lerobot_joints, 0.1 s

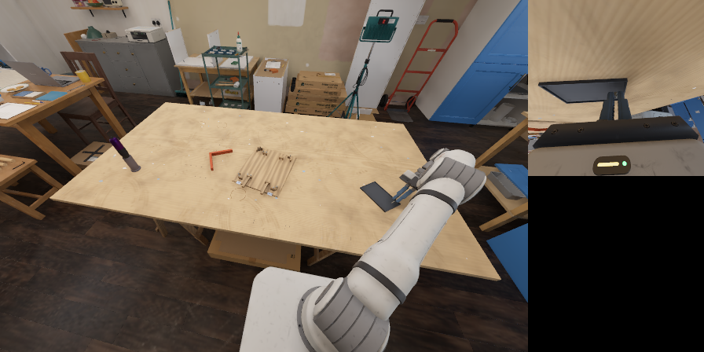R joints 37 66 52 8 101 -167, 546 -333 32, -40 49 -77, -78 -62 1, 6. Torso joints 405. Base. Head 10 48. Camera 2 164 675, 66 12 -74, 18 -98 0
{"j1.pos": 37.5, "j2.pos": 66.0, "j3.pos": 51.8, "j4.pos": 8.4, "j5.pos": 101.1, "j6.pos": -167.3, "grip.pos": 6, "t1.pos": 404.9, "forward.pos": 0.0, "left.pos": 0.0, "turn_left.pos": 0.0, "pan.pos": 10.5, "tilt.pos": 47.9}

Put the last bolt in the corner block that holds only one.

{"j1.pos": 33.3, "j2.pos": 62.1, "j3.pos": 57.0, "j4.pos": 3.2, "j5.pos": 97.6, "j6.pos": -161.9, "grip.pos": 0, "t1.pos": 405.0, "forward.pos": 0.1, "left.pos": 0.0, "turn_left.pos": 0.0, "pan.pos": 10.4, "tilt.pos": 47.9}
